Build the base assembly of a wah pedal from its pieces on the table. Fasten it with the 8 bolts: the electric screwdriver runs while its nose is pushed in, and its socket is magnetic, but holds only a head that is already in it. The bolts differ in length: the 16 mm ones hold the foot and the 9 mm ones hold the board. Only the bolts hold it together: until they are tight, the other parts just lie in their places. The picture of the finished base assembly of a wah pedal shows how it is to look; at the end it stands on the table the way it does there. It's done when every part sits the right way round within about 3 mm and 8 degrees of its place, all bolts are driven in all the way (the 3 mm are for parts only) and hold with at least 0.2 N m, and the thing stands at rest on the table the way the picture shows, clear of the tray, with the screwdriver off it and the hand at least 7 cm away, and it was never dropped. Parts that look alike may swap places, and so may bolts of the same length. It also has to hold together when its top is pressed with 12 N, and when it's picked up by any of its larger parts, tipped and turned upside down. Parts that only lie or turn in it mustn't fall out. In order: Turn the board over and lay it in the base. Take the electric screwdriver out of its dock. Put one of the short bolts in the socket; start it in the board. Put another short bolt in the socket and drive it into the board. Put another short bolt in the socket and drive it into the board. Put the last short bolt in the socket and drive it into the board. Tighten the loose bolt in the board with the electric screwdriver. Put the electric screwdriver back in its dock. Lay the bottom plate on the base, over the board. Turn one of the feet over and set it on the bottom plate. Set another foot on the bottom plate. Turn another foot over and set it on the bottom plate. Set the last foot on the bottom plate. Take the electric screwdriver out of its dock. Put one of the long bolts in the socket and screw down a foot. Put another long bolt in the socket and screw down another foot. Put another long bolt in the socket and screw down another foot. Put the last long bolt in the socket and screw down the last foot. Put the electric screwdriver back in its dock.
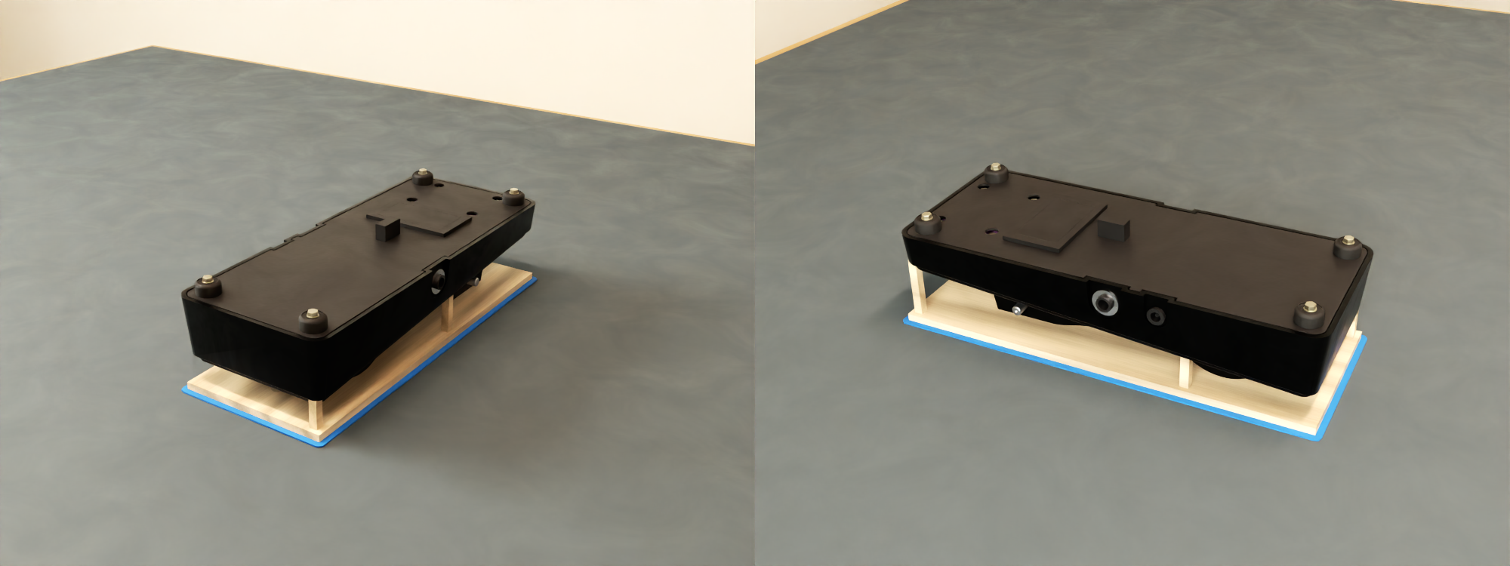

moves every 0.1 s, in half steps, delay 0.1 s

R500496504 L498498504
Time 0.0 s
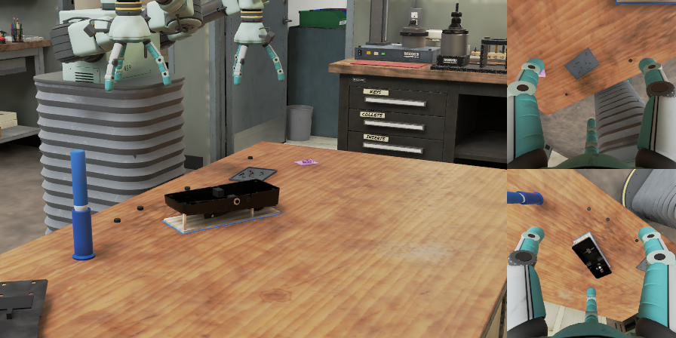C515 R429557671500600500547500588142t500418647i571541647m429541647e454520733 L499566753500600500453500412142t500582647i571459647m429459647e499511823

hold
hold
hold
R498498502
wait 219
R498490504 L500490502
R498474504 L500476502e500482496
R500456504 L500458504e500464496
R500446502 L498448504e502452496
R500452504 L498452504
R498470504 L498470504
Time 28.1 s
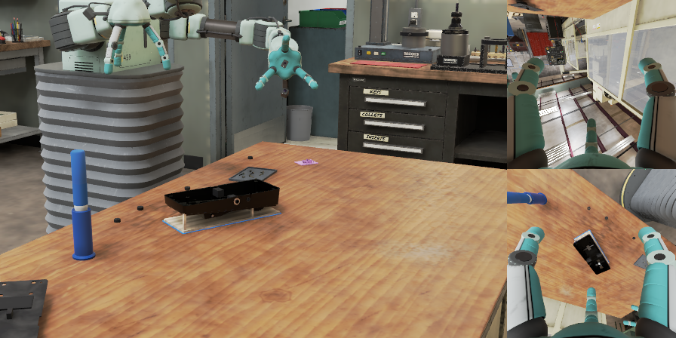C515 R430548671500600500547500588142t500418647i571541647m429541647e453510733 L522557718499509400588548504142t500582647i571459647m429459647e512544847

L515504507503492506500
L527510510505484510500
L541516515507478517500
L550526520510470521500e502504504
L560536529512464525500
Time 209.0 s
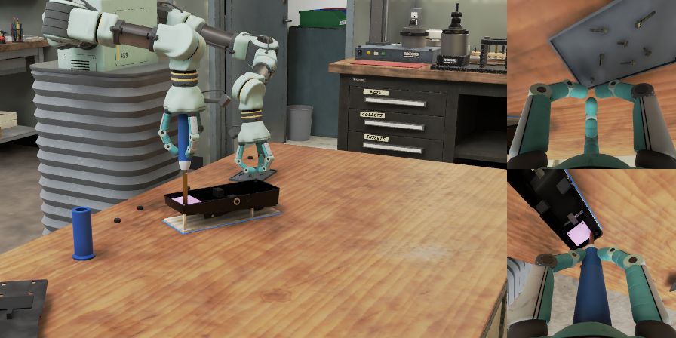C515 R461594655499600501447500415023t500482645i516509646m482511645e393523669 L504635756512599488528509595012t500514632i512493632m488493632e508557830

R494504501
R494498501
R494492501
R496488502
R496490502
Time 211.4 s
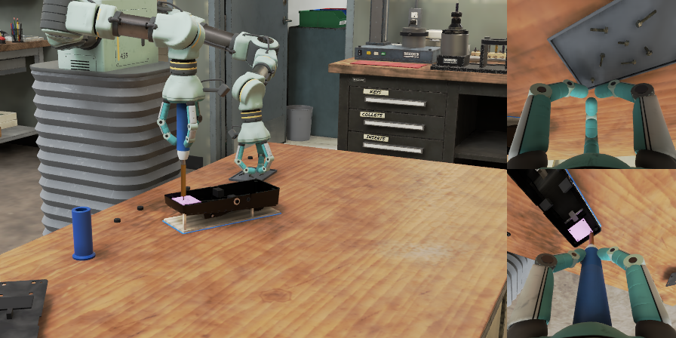C515 R461587655498600501447500415023t500482645i516509646m481511646e392519669 L504635756512599488528509595012t500514632i512493632m488493632e508557830

R500464504
R498474504
hold
hold
hold
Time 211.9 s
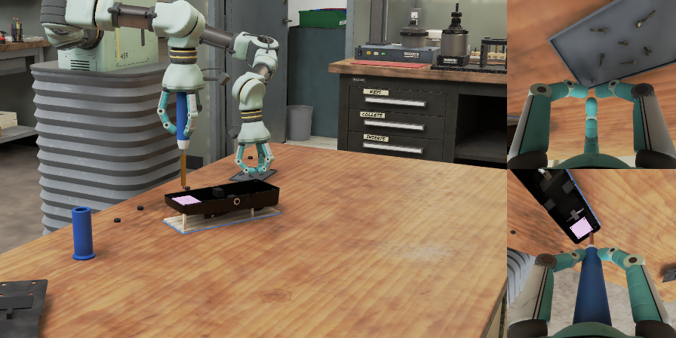C515 R461582655498600500447500415023t500482645i516509646m481511646e392517670 L504635756512599488528509596012t500514632i512493632m488493632e508557830

Ri468481476
hold
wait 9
Rm532483478
hold
hold
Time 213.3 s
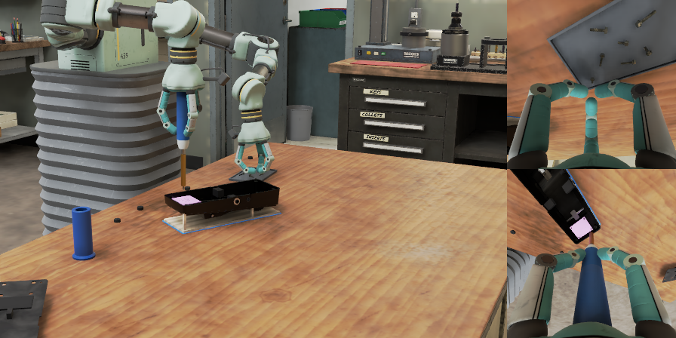C515 R461582655498600500447500415023t500482645i516509646m482511646e392517670 L504635756512599488528509596012t500514632i512493632m488493632e508557830

hold
hold
hold
hold
hold
hold
hold
Rm531482478
hold
hold
hold
hold
hold
hold
hold
hold
hold
Ri468482475
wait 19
Rm532483478
hold
Rt500524486
hold
hold
hold
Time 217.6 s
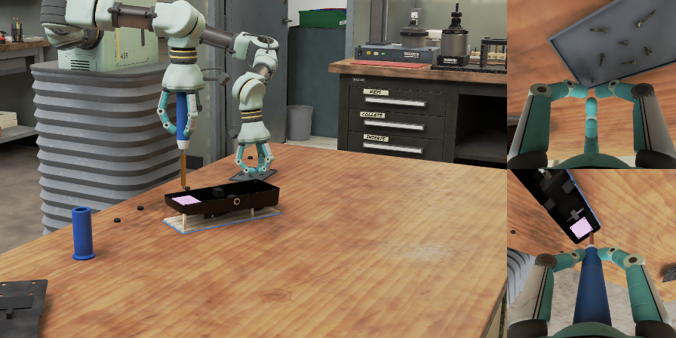C515 R461582655498600500447500415023t500482646i516509646m482511646e392517670 L504635756512599488528509596012t500514632i512493632m488493632e508557830

hold
hold
hold
hold
hold
hold
hold
hold
hold
hold
hold
hold
hold
hold
hold
Rm531482478
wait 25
Rm532483478
hold
hold
hold
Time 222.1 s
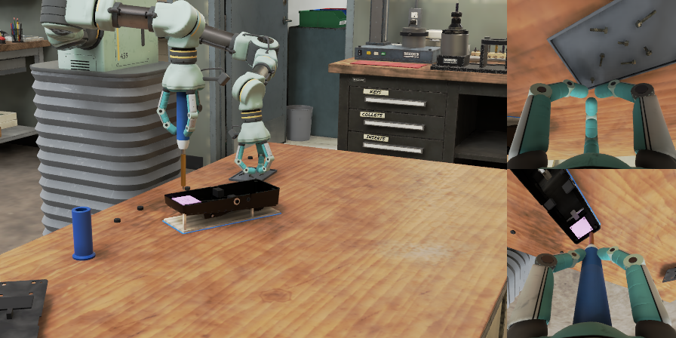C515 R461582655498600500447500415023t500482646i516509646m482511646e392517670 L504635756512599488528509596012t500514632i512493632m488493632e508557830

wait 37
Ri467482475
hold
hold
Rm531482477
hold
hold
hold
hold
hold
hold
hold
hold
hold
Ri468482475
hold
hold
hold
Rm532483477
hold
hold
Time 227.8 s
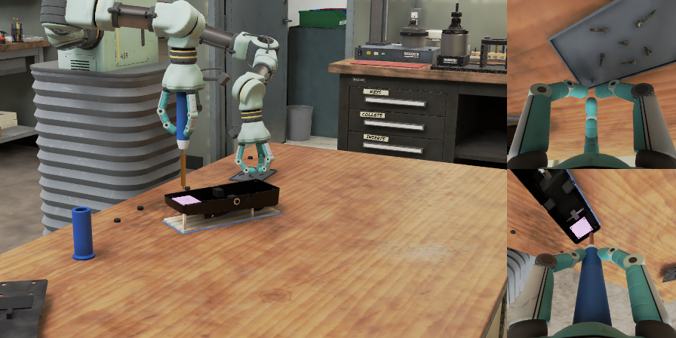C515 R461582655498600500447500415023t500482646i516509646m482511646e392517670 L504635756512599488528509596012t500514632i512493632m488493632e508557830

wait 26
R500500504
R500510504
R500520502
R498526502
R498528500
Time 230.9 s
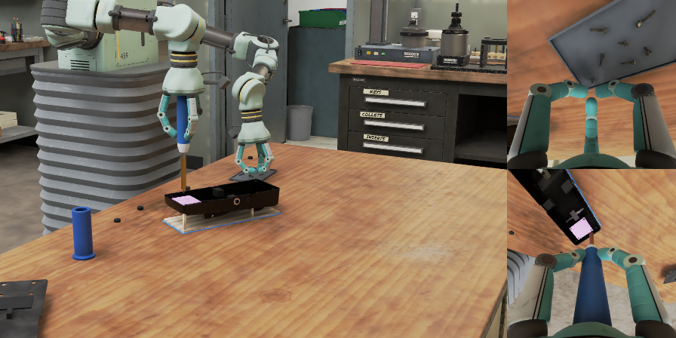C515 R461586655498600500447500415023t500482646i516509646m482511646e393518669 L504635756512599488528509596012t500514632i512493632m488493632e508557830

R498528500
R498522502
R498510502
hold
hold
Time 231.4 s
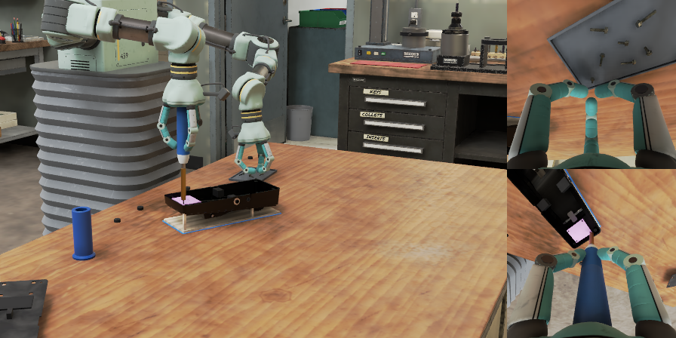C515 R461590654498600500447500415023t500482646i516509646m482511646e393521669 L504635756512599488528509595012t500514632i512493632m488493632e508557830

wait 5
R500496504
R500498504
R500500504
R498500504
hold
R498494504
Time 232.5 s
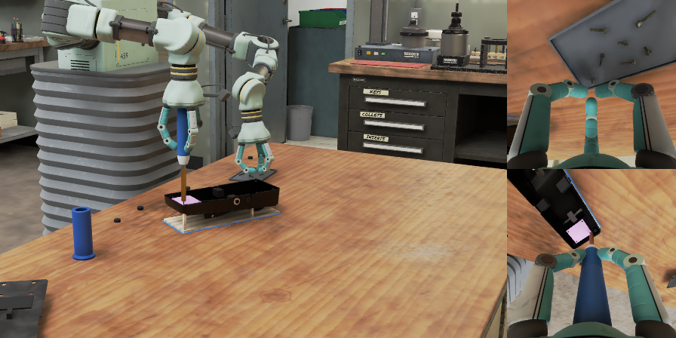C515 R461591654498600500447500415023t500482645i516509646m482511646e393521669 L504635756512599488528509596012t500514632i512493632m488493632e508557830

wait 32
Rm531482477
hold
hold
hold
hold
hold
hold
hold
hold
hold
hold
hold
hold
hold
hold
Rm532483477
hold
